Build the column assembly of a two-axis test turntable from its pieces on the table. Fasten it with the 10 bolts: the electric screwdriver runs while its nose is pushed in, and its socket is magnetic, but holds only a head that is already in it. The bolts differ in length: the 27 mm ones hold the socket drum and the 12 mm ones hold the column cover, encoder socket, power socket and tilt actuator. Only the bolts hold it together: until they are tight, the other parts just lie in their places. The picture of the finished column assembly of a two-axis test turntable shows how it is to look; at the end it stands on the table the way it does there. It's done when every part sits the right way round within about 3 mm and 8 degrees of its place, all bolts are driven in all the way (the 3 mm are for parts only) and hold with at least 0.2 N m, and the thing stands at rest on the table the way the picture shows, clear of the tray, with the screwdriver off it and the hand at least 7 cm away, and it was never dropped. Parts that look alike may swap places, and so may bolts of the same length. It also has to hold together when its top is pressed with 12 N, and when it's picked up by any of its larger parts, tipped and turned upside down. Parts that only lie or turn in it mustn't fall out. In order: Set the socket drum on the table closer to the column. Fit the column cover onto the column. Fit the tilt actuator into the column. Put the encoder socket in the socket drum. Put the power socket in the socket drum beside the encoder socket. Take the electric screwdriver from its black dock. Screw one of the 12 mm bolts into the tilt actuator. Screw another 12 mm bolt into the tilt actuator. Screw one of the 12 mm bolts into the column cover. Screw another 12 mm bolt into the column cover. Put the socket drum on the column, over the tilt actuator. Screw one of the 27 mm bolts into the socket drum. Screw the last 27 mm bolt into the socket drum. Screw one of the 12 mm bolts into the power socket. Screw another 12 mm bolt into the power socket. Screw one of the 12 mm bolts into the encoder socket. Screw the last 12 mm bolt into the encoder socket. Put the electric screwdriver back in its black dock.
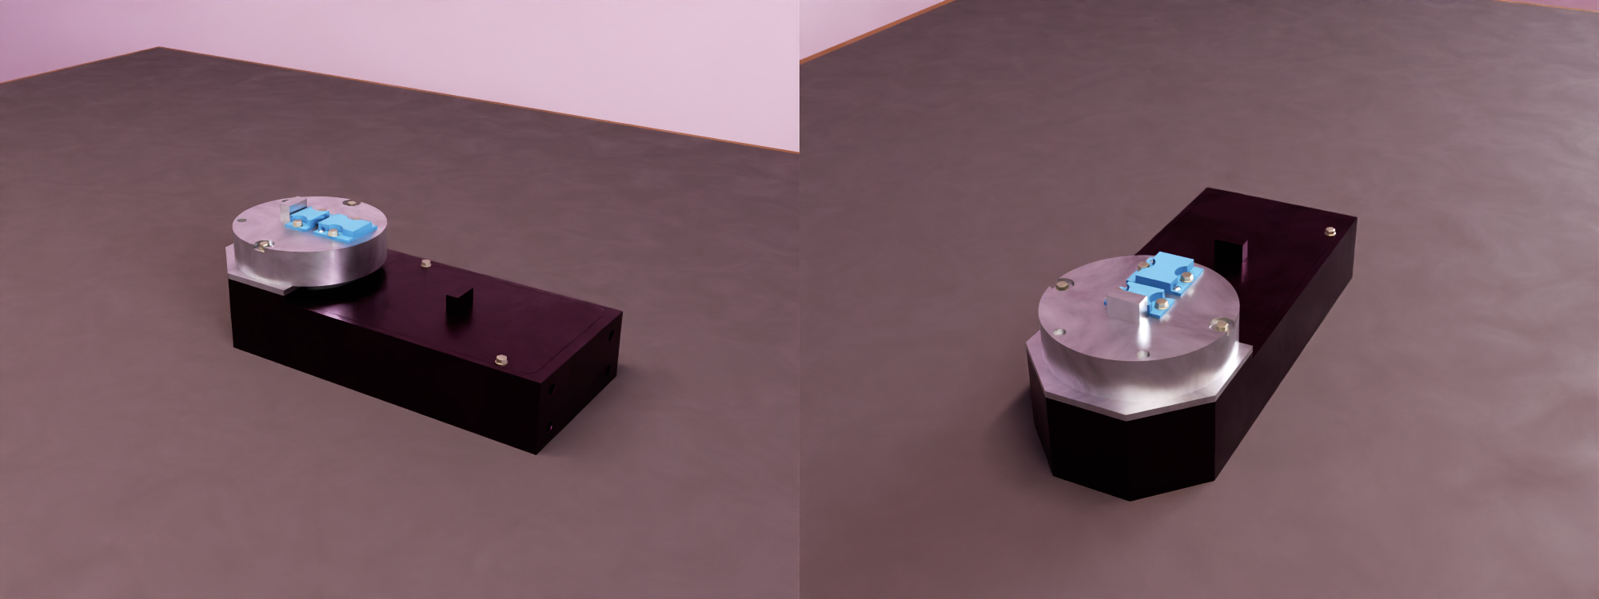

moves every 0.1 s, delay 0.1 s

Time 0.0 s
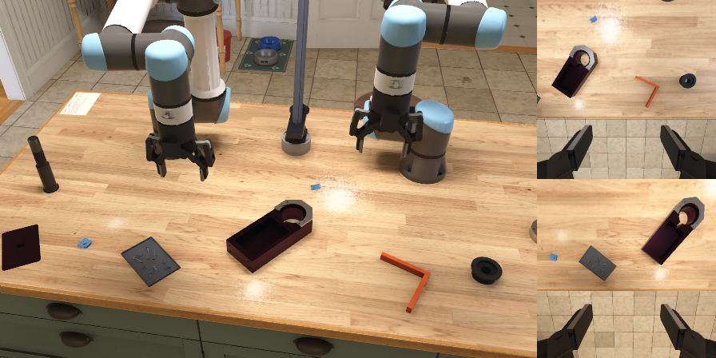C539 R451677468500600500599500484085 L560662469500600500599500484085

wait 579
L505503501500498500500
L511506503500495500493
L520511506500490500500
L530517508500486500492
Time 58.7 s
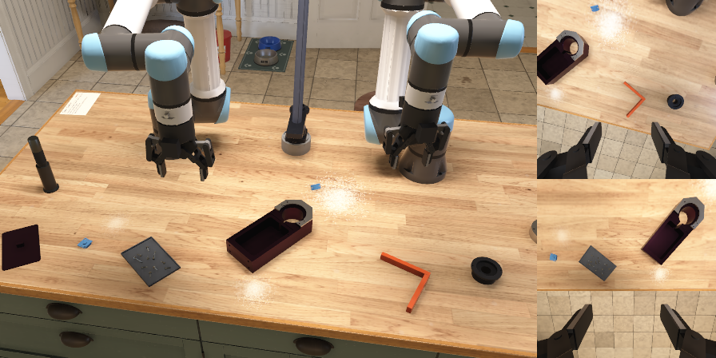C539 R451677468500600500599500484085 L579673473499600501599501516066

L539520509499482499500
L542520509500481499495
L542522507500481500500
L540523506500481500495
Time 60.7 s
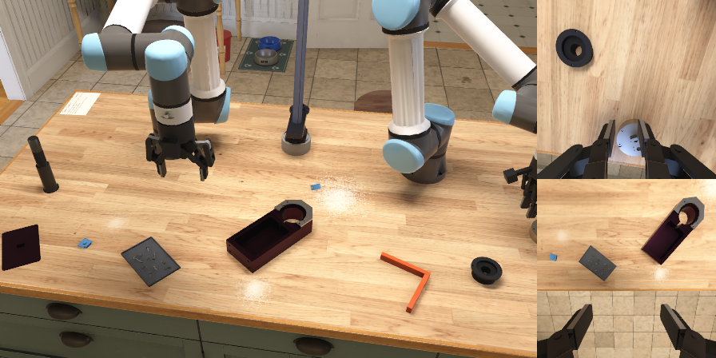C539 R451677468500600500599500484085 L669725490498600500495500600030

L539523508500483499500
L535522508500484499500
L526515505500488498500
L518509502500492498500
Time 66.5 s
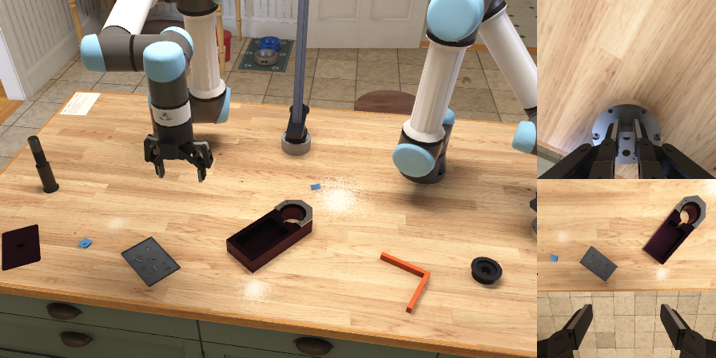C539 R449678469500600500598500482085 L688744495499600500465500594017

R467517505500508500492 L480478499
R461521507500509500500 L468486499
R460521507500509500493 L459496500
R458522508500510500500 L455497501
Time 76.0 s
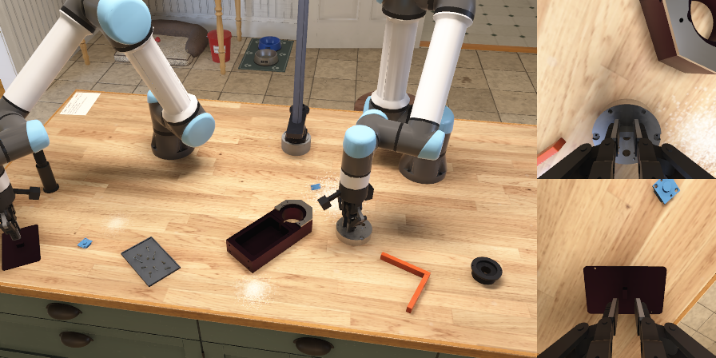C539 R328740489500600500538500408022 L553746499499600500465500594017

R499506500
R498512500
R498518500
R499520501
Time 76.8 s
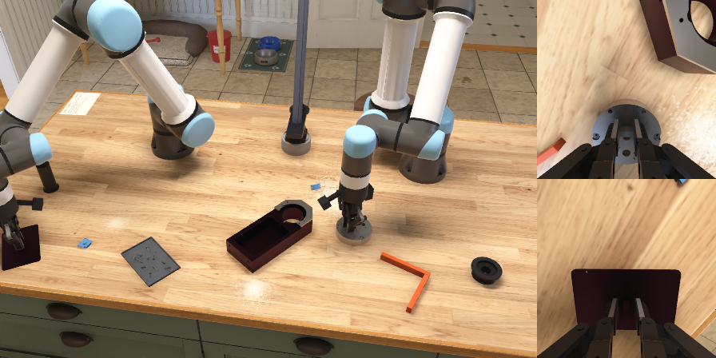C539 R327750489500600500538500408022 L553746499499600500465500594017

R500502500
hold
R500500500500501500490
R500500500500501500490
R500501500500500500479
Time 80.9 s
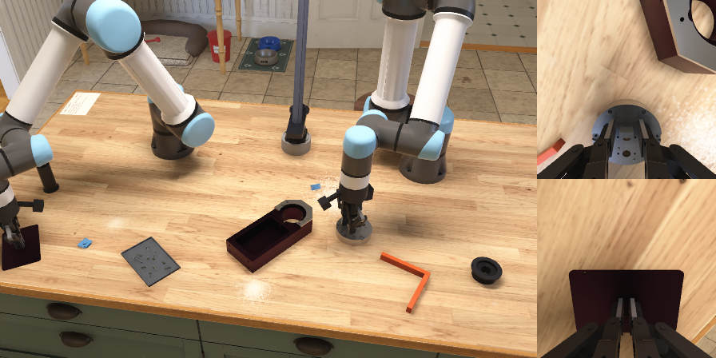C539 R327751489500600500538500407007 L553747499499600500465500594031

R500496500 L500496500
R500489499 L500490501
R505481500500498500500 L506485498500501500500
R514477502500495500500 L515482493500503500500
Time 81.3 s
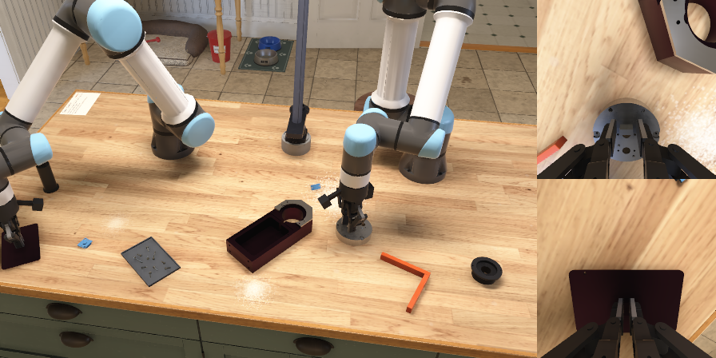C539 R327749489500600500538500407007 L553745499499600500465500594028

R527479502500491500500 L526485486500506500500
R540486500501487500500 L535492480500508500500
R548491499501485500500 L540498478501508499500
R548492501500484500500 L541499477500508499496
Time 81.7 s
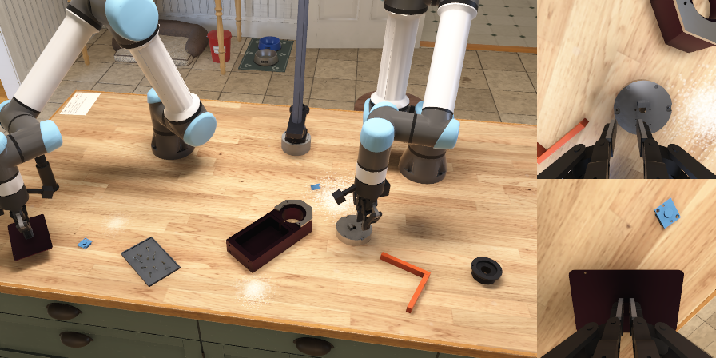C539 R339741490500600500550500413007 L564739493499600500473500596028

R548492501500484499500 L542498475500509499500
R549491500500484499500 L544496474500509499500
R549491500501484499500 L545496475500509499500
R548490500501484500500 L545497477500509499500
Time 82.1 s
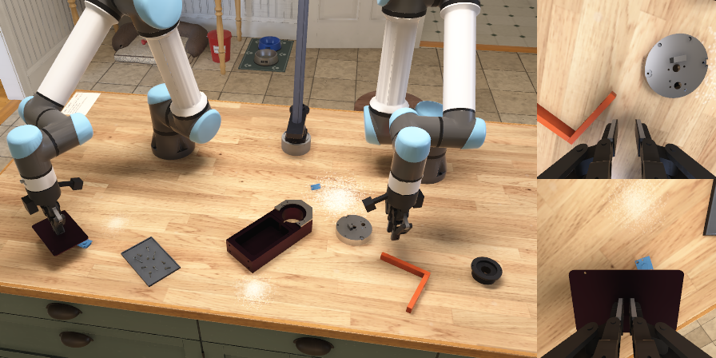C539 R360737490500600500569500428007 L583738483499600500486500599024

R549491499500483500500 L545498477500509499500
R549493497500484499500 L543498478499509499500
R549494496500484499500 L542499478499508499500
R549495497500484499500 L543498476500508499500
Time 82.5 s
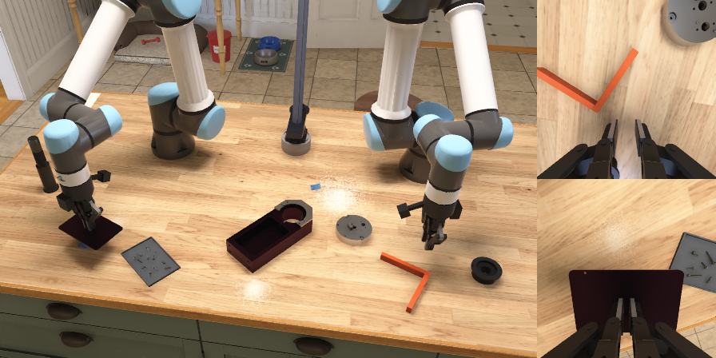C539 R382734490499600500585501448007 L603736473499600500500500600024

R549496498500484499500 L544497475500509499500
R547495498500484499500 L543498476500509500500
R547496499500484499500 L540499477500508500500
R550496500500483499500 L539500477500508499500
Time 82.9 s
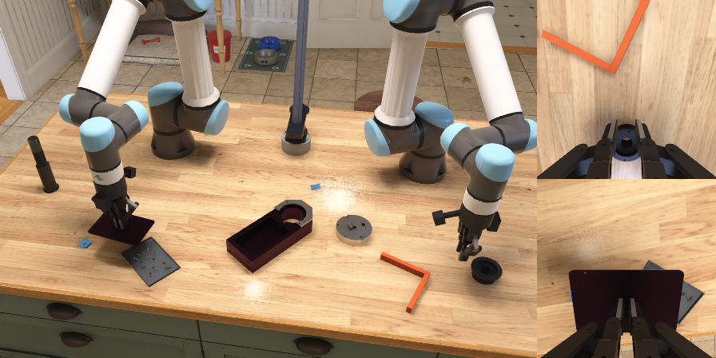C539 R403732489499600500595501470007 L621735462499600500513500599024

R549496500500484499500 L529499483499506499500
R551497499500484500500 L519499490499504499500
R551498499500484500500 L509498495499503499500
R551499499500484499500
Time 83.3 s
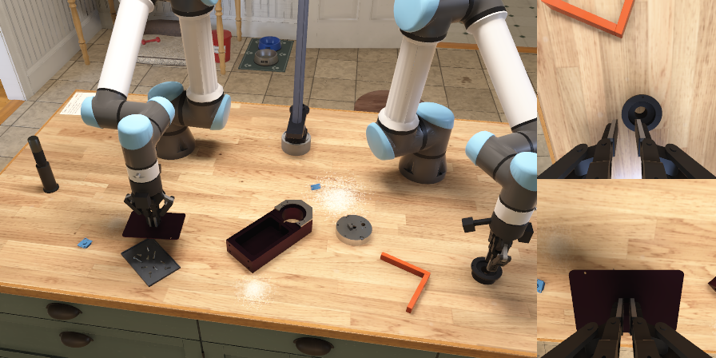C539 R426730489499600500600501495007 L635735455499600500522500597024

R550500500500484499500
R548502501501484499500 L500500500
R547502500500483499500
R549502498500483499500
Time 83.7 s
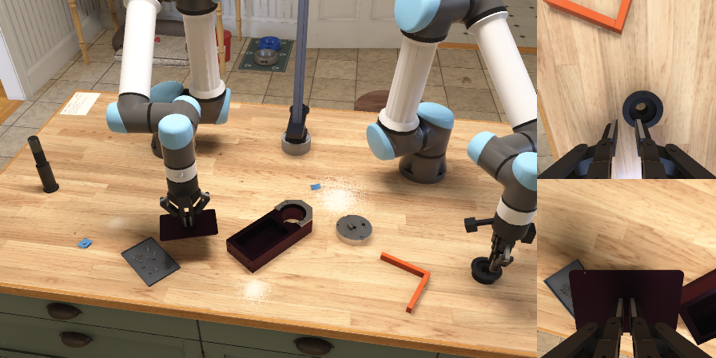C539 R448730489499600501598501520007 L636735454500600500524500597024

R551502497500484499500
R552503497500484499500
R550503499500484499500
R549503500500483499500
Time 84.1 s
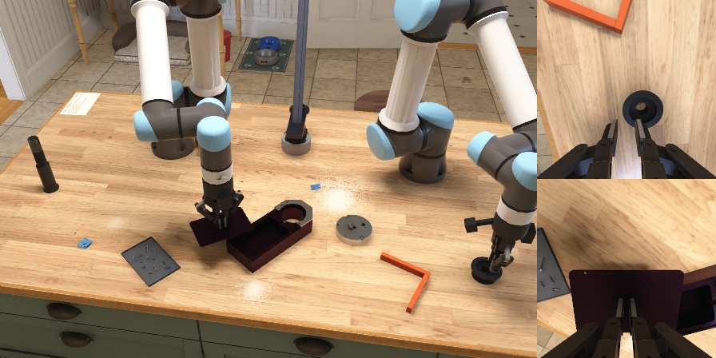C539 R470732488499600501590501544007 L636735454500600500524500597024

R545504500500484499500
R539507501500487499500
R528511501500491499500
R514514500499495499500
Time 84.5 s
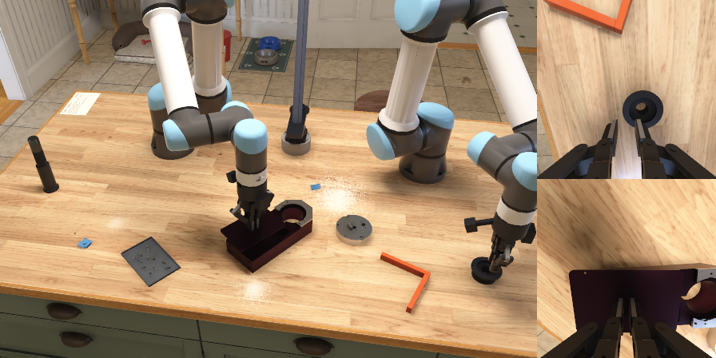C539 R490734488499600501577500564007 L636735454500600500524500597024

R504511500
R500505500500500500500
hold
hold
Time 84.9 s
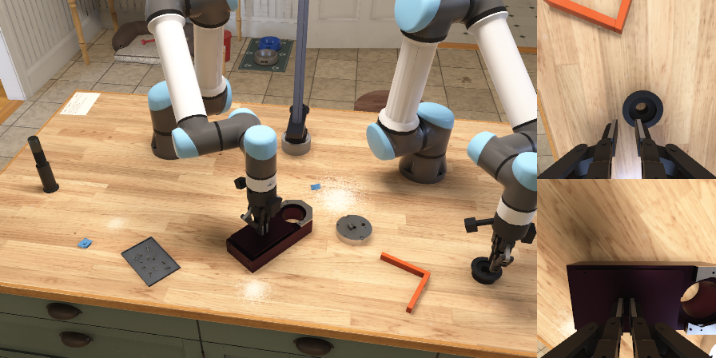C539 R494738488500600501574500568007 L636735454500600500524500597024

hold
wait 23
R500501501502500500500
R501502501503500500500
R501503501
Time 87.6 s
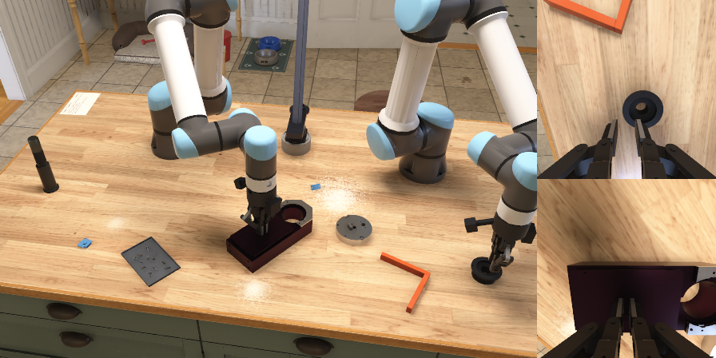C539 R494738488499600502574499568007 L636735454500600500524500597024

R500503500
hold
R499501499
R500501499
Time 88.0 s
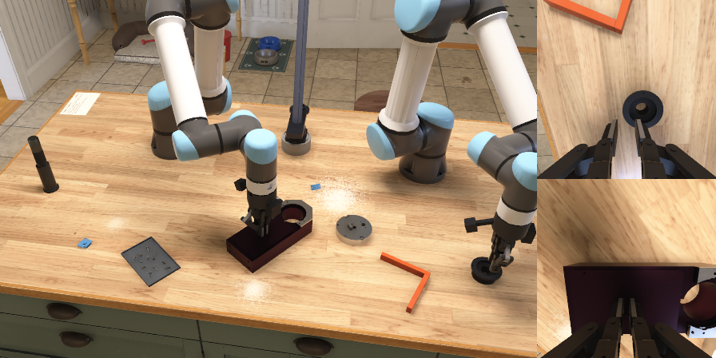C539 R494740489499600503574498567007 L636735454500600500524500597024

R500501499
R500500498
hold
R500500498
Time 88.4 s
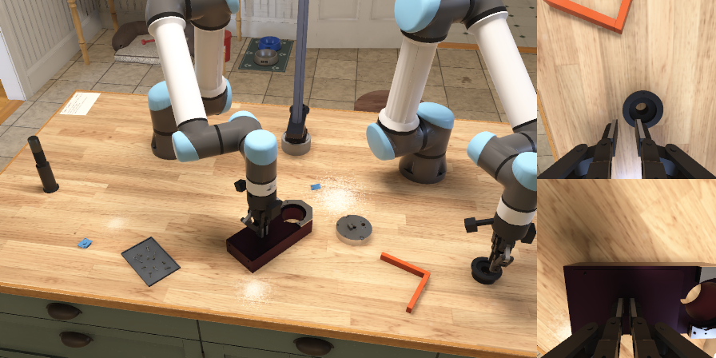C539 R494740488499600503574498567007 L636735454500600500524500597024

hold
hold
R499500498499499500500
R499500498498499500500
R499500498498500500500
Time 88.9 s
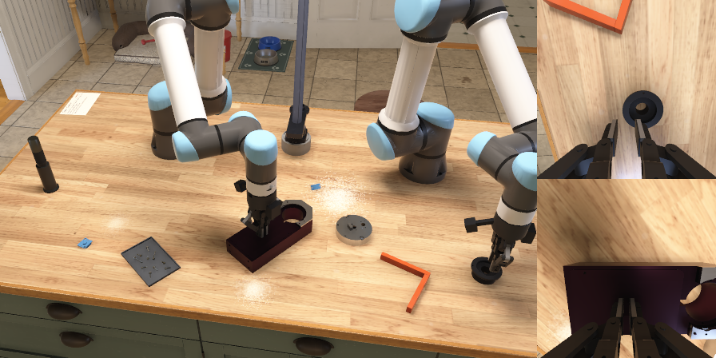C539 R494740488499600503574498568007 L636735454500600500524500597024

R499501498
R499501498498500499500
R499501498
R500501499
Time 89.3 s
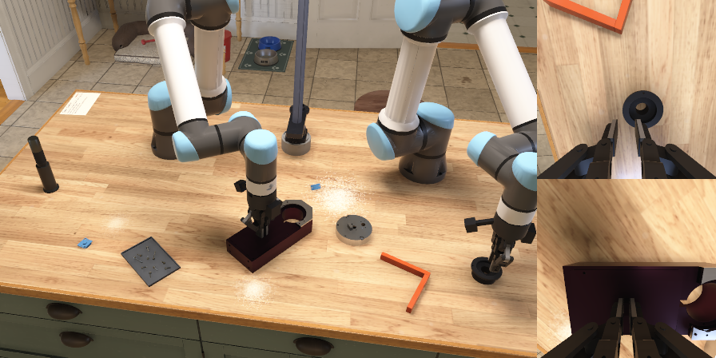C539 R494740488499600502574499568007 L636735454500600500524500597024

R500501499499500500500
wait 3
R500501500
hold
hold
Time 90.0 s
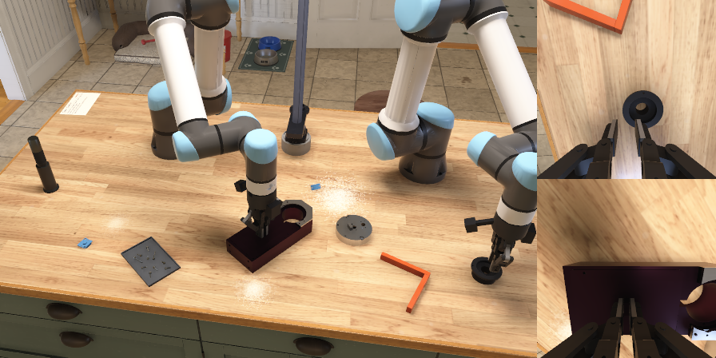C539 R494740488499600501574500568007 L636735454500600500524500597024

hold
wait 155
R500499500500500501500
R501499500
R502499500501500501500
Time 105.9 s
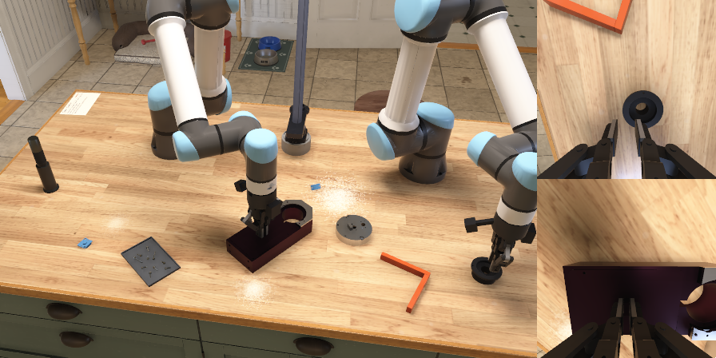C539 R494740488499600501574500568007 L636735454500600500524500597024

R502500500
R502500500
hold
R503501500499500499500
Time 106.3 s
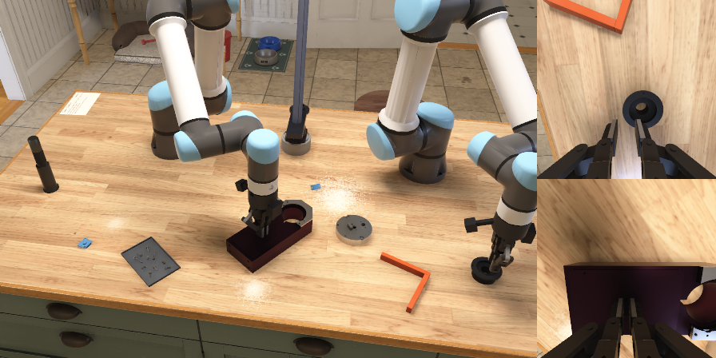C539 R494740488498600502574501567007 L636735454500600500524500597024

hold
R502501500500500498500
hold
R502501500
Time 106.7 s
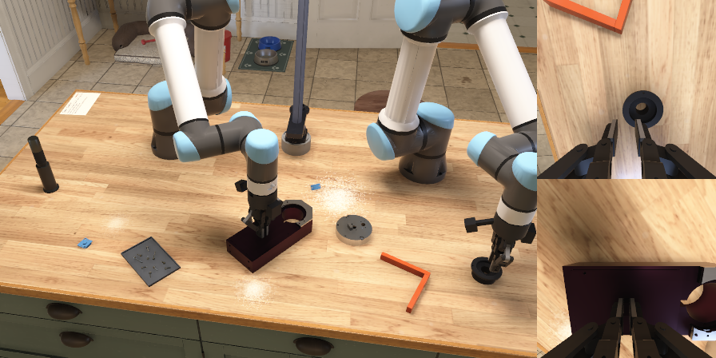C539 R494740488499600501574500567007 L636735454500600500524500597024

R502501500500500499500
R501501500
R500501500500500499500
hold
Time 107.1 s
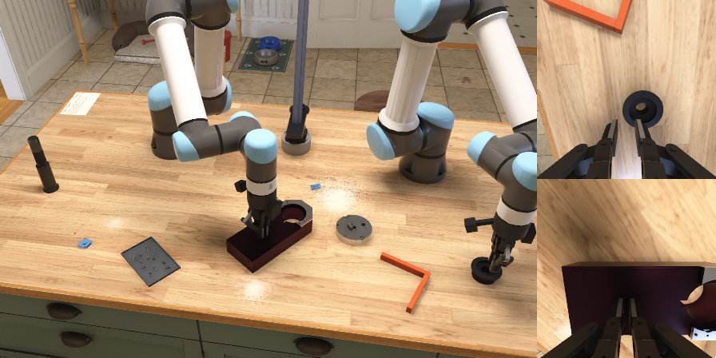C539 R494741488500600501574500568007 L636735454500600500524500597024

R499500500
hold
hold
hold
R500500500
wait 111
L500503500
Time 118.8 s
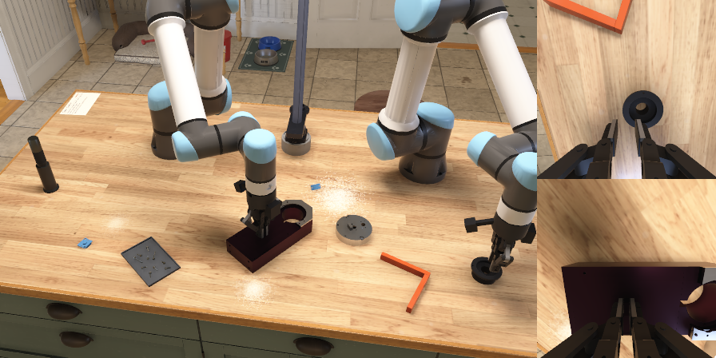C539 R494741488500600501574499568007 L636735454500600500524500597024

L499508500
L499514501
L499519501
L499519500
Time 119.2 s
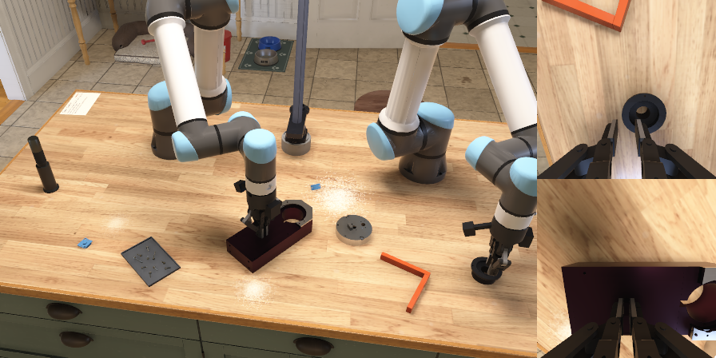C539 R494741488500600501574500567007 L635739455500600500524500597024

L499513500
L500509500
L500506500
L500504500
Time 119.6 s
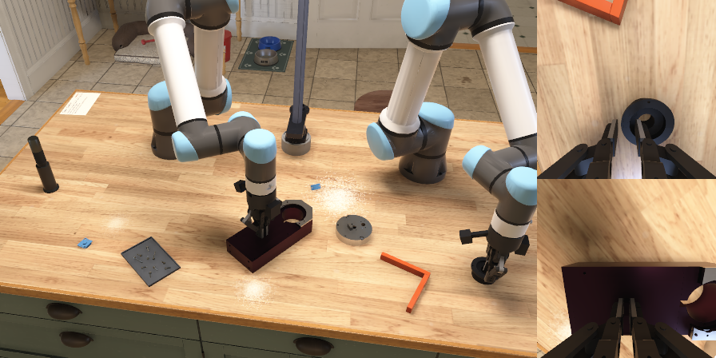C539 R494741488500600501574499567007 L635745455500600500524500597024

L500502499
hold
hold
L500500500500500500476
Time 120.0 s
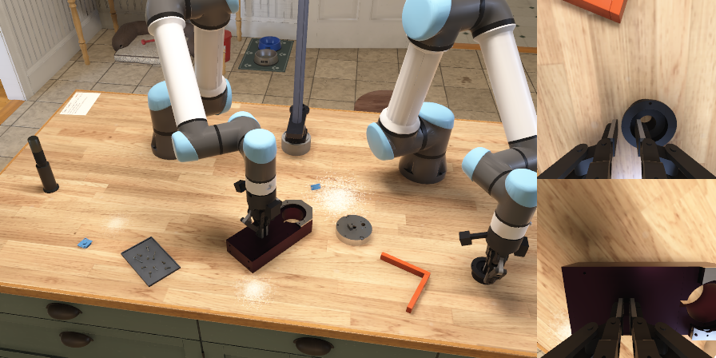C539 R494741488500600501574499567007 L635746454500600500524500597024

hold
hold
hold
hold
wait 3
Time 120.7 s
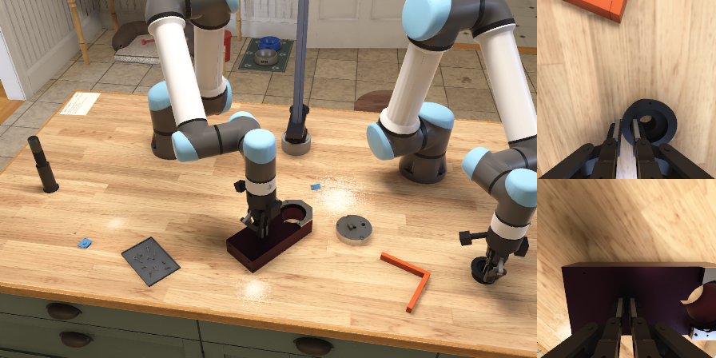C539 R494741488500600501574499567007 L635746454500600500524500597014

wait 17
R500499500
R500499500500500500515
hold
R500499500
hold
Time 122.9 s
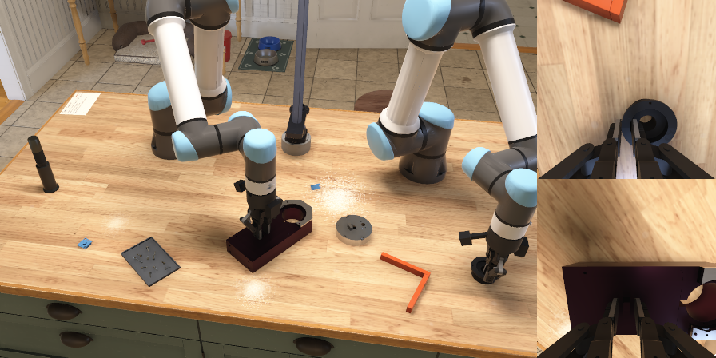C539 R494740488500600501574499567022 L635746454500600500524500597014

R500499500 L500499500
R500494500 L500493501
R498488501 L499486502
R489483501500503500504 L494479502500501500500
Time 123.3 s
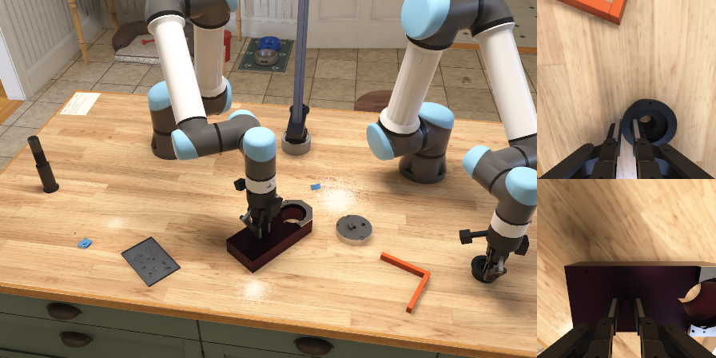C539 R494738488500600500574500567022 L635744455500600500524501597014

R477483500500507500507 L485477505501502500500
R465488501500510500500 L473481510501503500500
R456495502501512500500 L463487514500505500500
R453497501501513500500 L458490517500506500500
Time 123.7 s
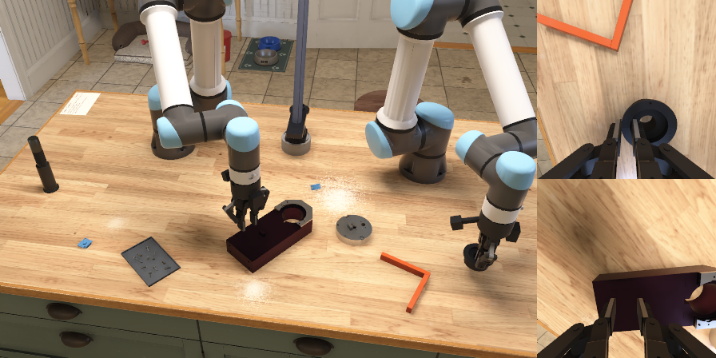C539 R482732489501600500581499559029 L626735458500600500527500596014

R454496499500514500505 L458490517500506500500
R454496499500514501500 L459490517501506501500
R453498499500514501500 L459488516501506501500
R451499499500514501500 L458489514500506501500
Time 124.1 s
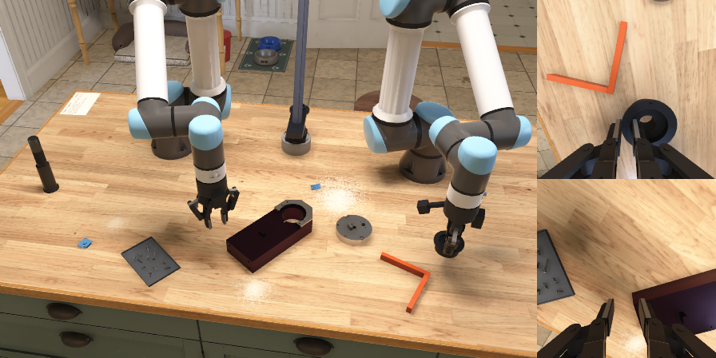C539 R461731489501600500592499540034 L608731466500600500536500593014

R451500500500513501503 L457491514500506501500
R453501501500513501500 L457492515501505501500
R452503502501514501500 L457492517501505500500
R451503501500514501500 L458493518500506500500
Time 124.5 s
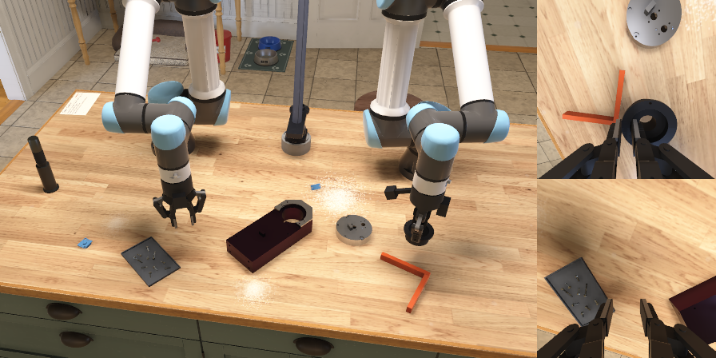C539 R440731489501600500598499520037 L589727472500600500544500590014

R450502500500513501504 L458493518500506501500
R451502501500513501500 L457493518500506501500
R452504502500514501500 L456494518500506501500
R454507501500513501500 L457496518501506501500
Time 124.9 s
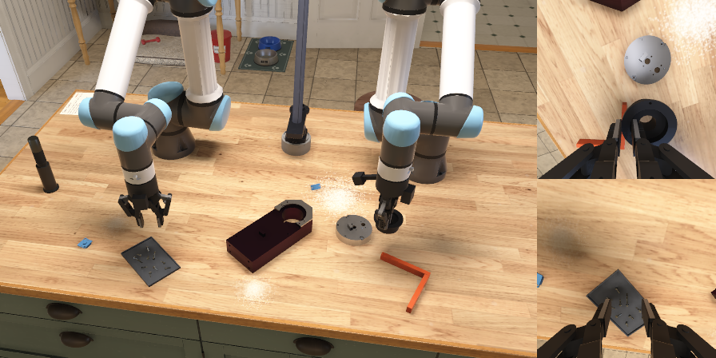C539 R418732489501600500600499499041 L570724480501600499552500585014

R453508500500513501500 L456498518501506501500
R453509500500514501500 L455499517500506501500
R454509500500514501500 L456501516500506501500
R453510501500513501500 L455501515501506501500
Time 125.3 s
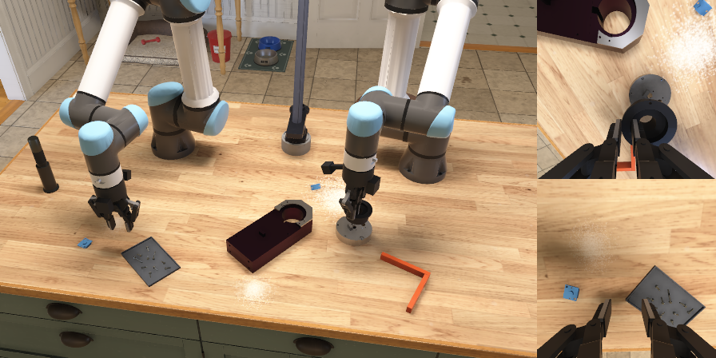C539 R397736489500600500598500478041 L550723488500600500560500580014

R453510502500513500500 L453501515501506501500
R456508503500512500500 L454502514500506501500
R459507502500511501500 L455503515500506501500
R471505501500508501500 L457503516500506501500
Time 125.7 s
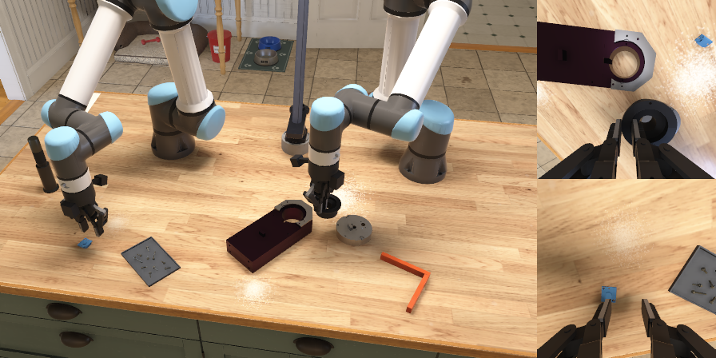C539 R377740490501600500592499460041 L530724495500600500567500574014

R483502500500505501500 L460503515500506501500
R493501500 L464506514500505501500
L470509513501504501500
L482512508
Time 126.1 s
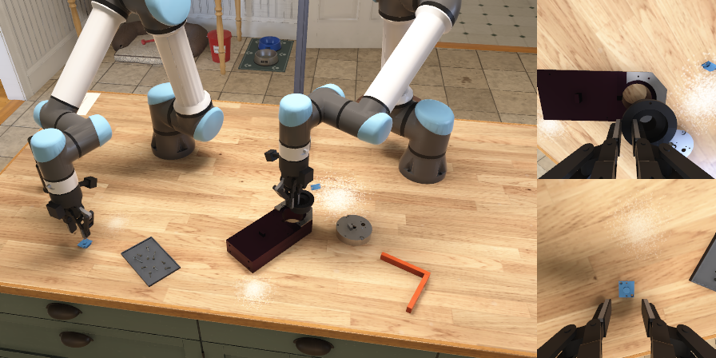C539 R370741491500600500589500454041 L513726502500600500573500569014

L493512502500501500500
L499507499
hold
hold
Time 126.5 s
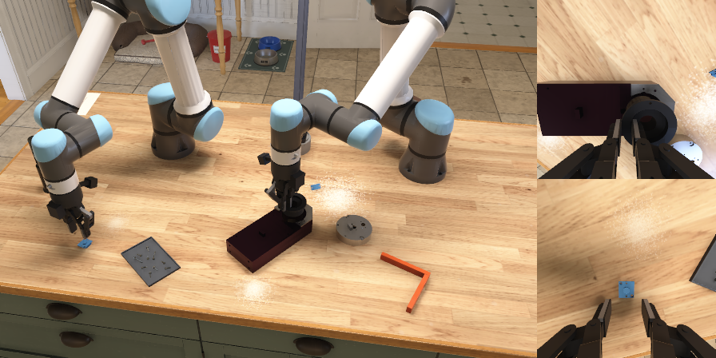C539 R370741491500600500589500454041 L509730503500600501574500568014

hold
L500500500
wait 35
L500502500501500500500
L500506499502500498500
L500509499503501497500
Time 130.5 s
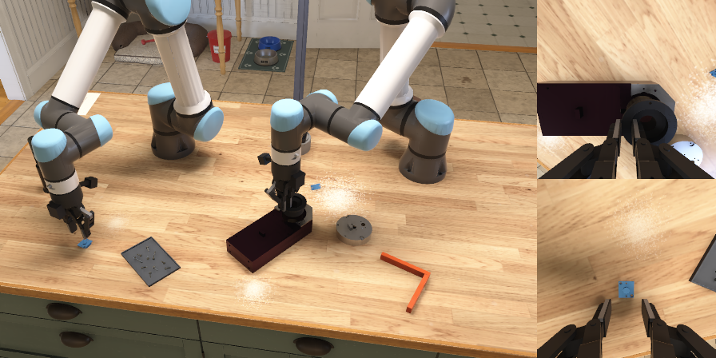C539 R371741490500600500589500454041 L509730503500600501574499568014

L499510499503501497500
L499508499502500498500
L499504499
L500502500
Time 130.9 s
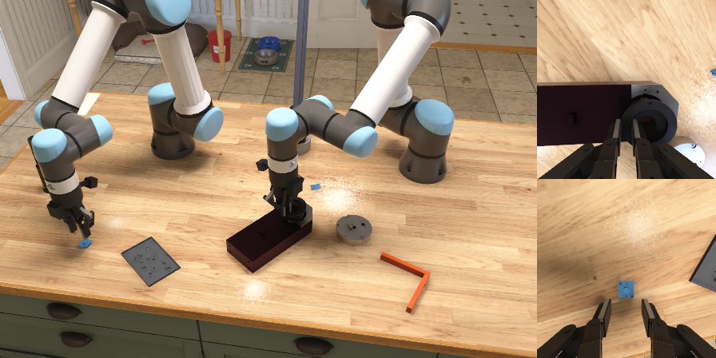C539 R371741490500600500589500454041 L509734502504600505574494567014

L501502501
L500502500
hold
L499501499
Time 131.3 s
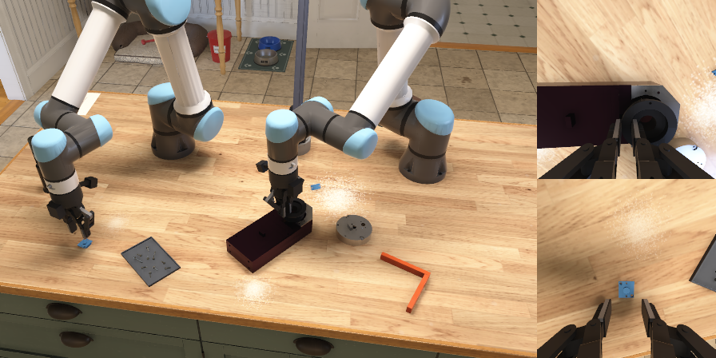C539 R371741490500600500589500454041 L509735502504600505574494567014

hold
L499500499
hold
hold
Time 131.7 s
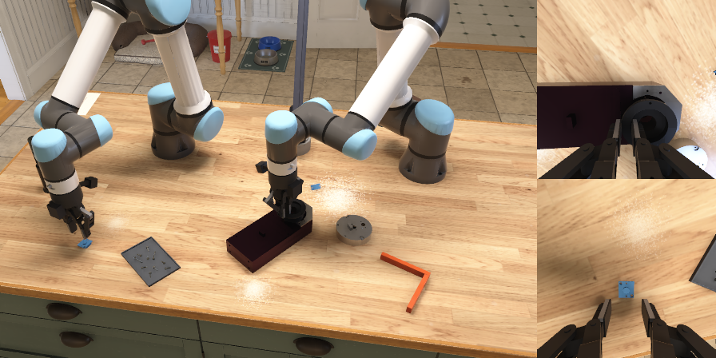C539 R371741490500600500589500454041 L509735502504600505574494567014

L500499500499500501500
L500499500498500502500
L500499500498500503500
L500500500498500503500
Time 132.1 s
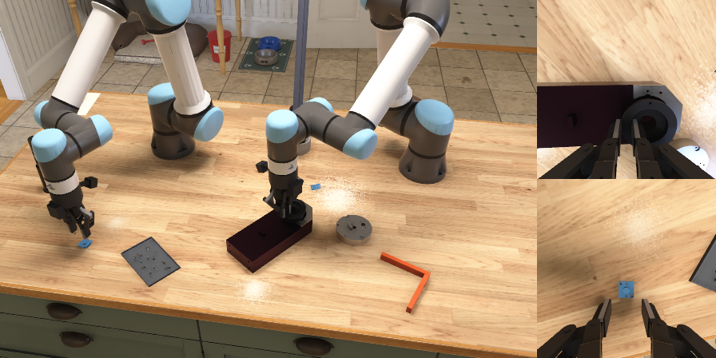C539 R371741490500600500589500454041 L509735502503600504574495567014

L500500501497500503500
hold
hold
hold
